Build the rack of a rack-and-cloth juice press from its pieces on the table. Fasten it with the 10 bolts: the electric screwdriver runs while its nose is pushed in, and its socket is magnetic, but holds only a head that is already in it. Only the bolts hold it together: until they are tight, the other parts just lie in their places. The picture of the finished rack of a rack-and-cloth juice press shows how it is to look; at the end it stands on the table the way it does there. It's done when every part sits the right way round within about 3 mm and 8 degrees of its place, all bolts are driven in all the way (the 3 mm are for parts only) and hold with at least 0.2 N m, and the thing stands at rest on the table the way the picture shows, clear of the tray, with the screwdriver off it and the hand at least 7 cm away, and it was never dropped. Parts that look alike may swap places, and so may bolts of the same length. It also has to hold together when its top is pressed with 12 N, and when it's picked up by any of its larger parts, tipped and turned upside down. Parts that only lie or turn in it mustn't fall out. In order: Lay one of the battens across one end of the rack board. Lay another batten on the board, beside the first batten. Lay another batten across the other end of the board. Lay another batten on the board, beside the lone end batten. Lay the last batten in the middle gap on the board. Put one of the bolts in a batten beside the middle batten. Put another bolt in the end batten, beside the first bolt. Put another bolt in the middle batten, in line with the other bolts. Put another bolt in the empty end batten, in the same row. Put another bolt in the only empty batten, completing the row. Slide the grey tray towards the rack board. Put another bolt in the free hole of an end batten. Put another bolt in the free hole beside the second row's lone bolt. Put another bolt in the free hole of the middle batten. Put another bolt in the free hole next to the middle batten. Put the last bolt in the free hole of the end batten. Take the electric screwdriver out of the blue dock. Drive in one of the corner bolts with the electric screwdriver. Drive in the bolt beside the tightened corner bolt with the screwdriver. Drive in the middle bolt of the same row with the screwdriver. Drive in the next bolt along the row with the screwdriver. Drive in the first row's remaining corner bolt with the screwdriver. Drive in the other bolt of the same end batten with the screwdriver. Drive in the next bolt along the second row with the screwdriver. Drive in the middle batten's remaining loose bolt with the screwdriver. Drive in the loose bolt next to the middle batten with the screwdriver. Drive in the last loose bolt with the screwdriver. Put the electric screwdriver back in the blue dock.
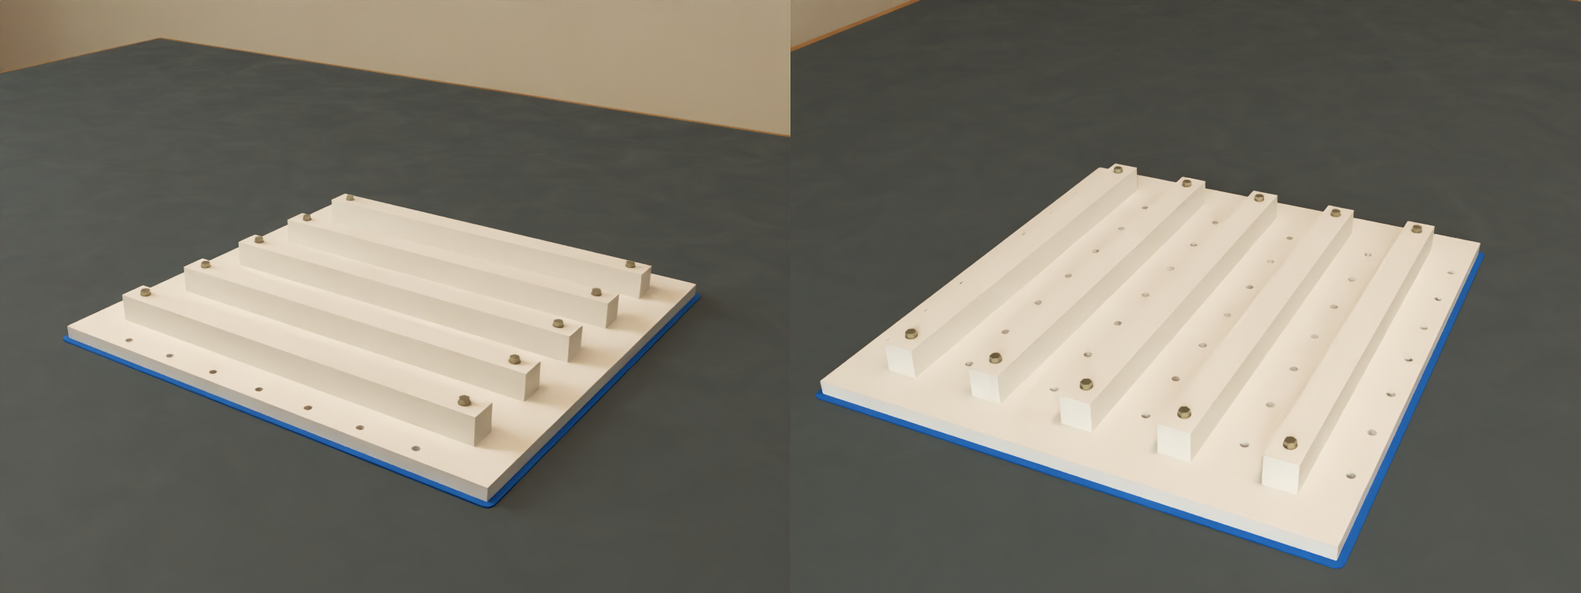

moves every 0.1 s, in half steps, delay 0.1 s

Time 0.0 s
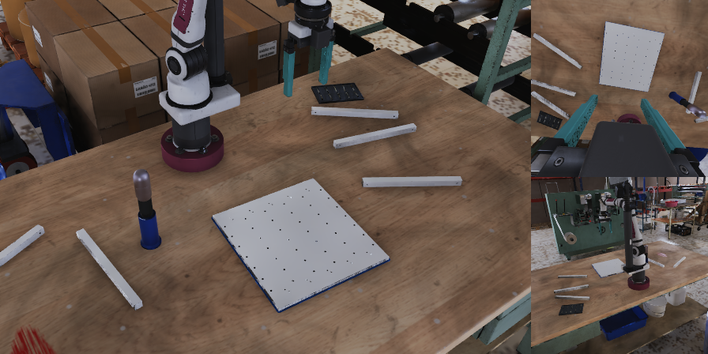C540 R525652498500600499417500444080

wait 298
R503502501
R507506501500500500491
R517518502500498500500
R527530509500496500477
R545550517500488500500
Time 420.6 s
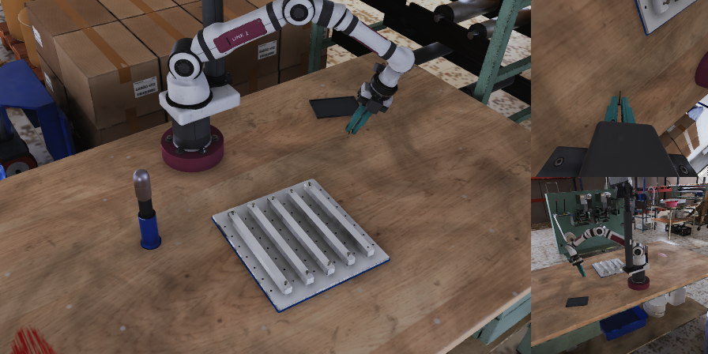C540 R564721556465592517408463513006

R499494428523530497500
R498494427521530493500
R495496426522530491500
R498498427521530489500
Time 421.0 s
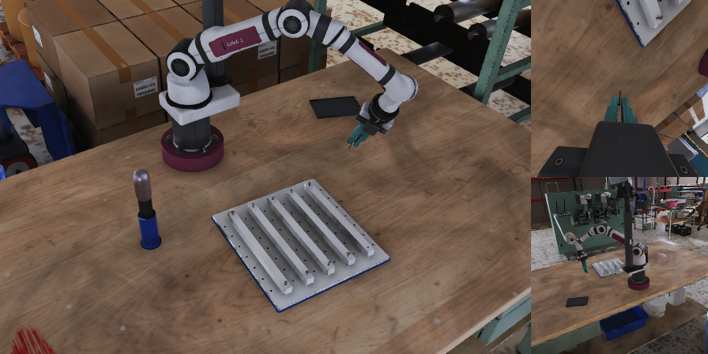C540 R564720542474589539411463526006

R501500428520530487500
R504500426518528486500
R504498426516530483500
R503498422515530481500
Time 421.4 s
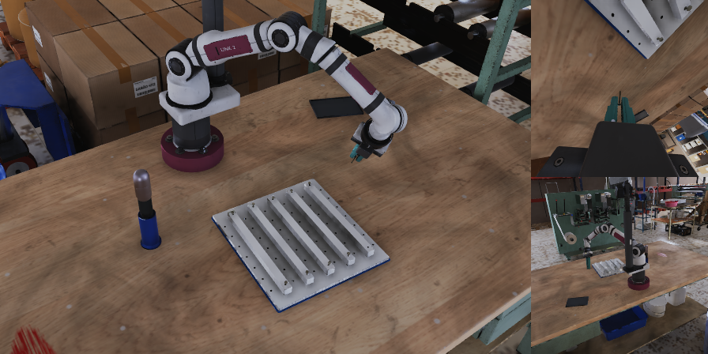C540 R564720527492583555414466539006

R500498417515530481500
R500498412514530479500
R501498410512530476500
R502500409509528475500
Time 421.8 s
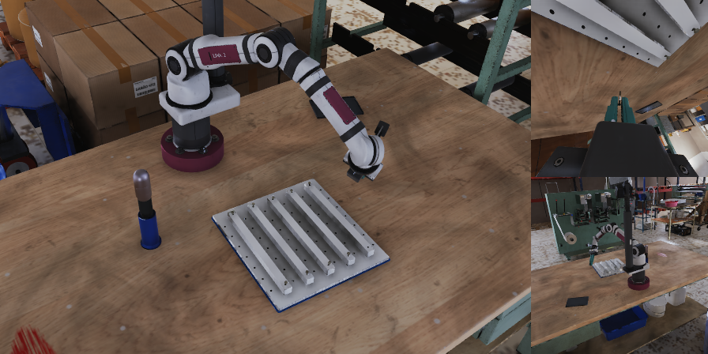C540 R564719510516576563420473554006

R505504405507528474500
R504506403505528475500
R504506403504528473500
R503506402499528471500
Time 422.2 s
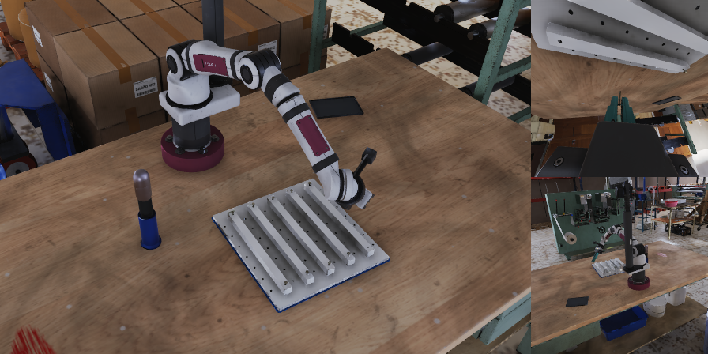C540 R565720490541567562428483567006

R501508398494526471500
R501514402492522475500
R500524417491518482500
R500530444493512490500
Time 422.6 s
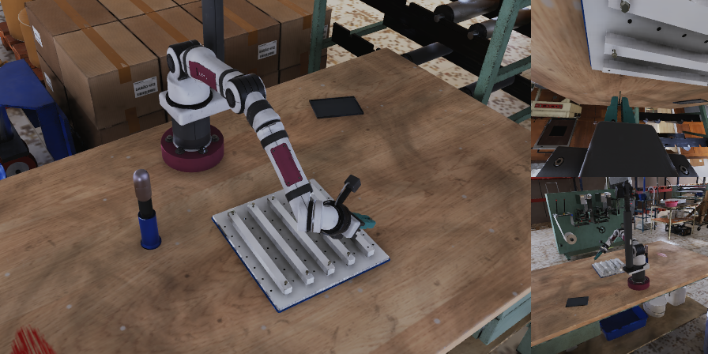C540 R566722470562559552438497578006

R500530470495506496500
R500524491
R500516500
R499508503498500501500
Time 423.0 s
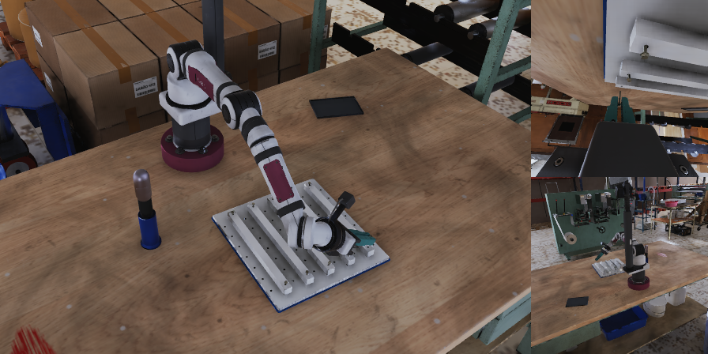C540 R565727465566558548441501581006

hold
hold
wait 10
R500502500
R500504500
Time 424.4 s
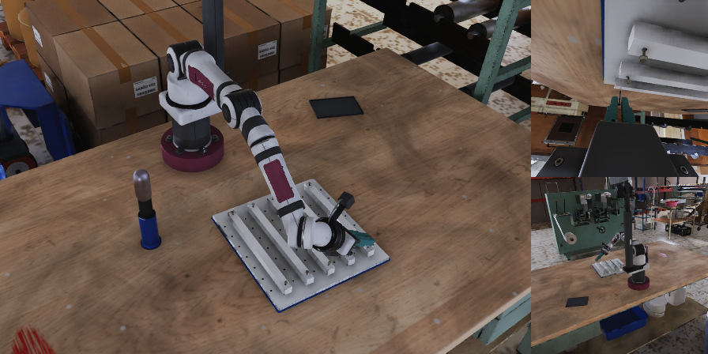C540 R565728465566558548441501580006

R500506500
R500508500
R500510500
R500510500
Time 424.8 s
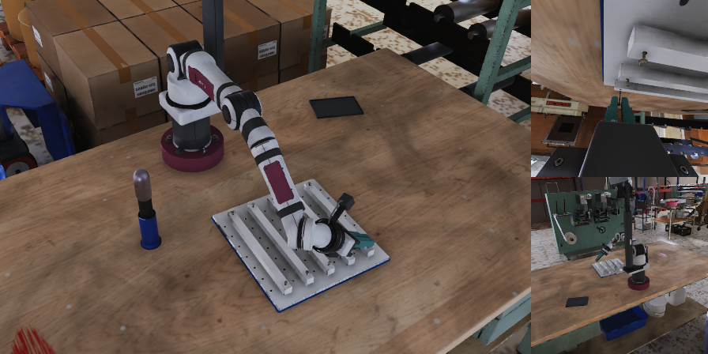C540 R565729465566558548441501580006

R500510500
R500510500
R500510500
hold
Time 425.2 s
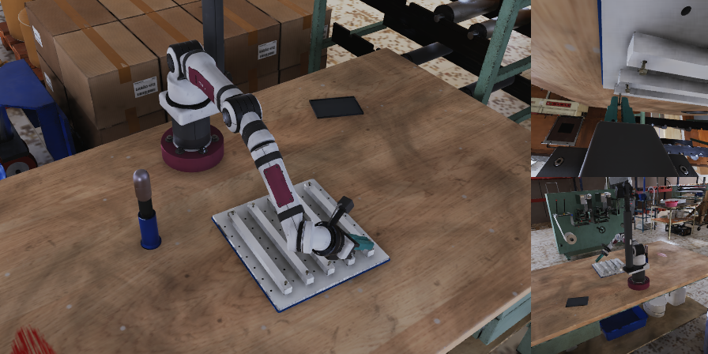C540 R565731465566558548441501580006

R500502500500500500514
R500502500500500500507
hold
R500500500
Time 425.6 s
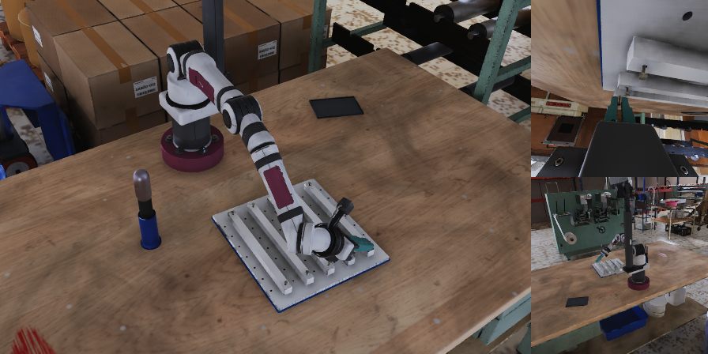C540 R565732465566558548441501580006

hold
hold
hold
hold
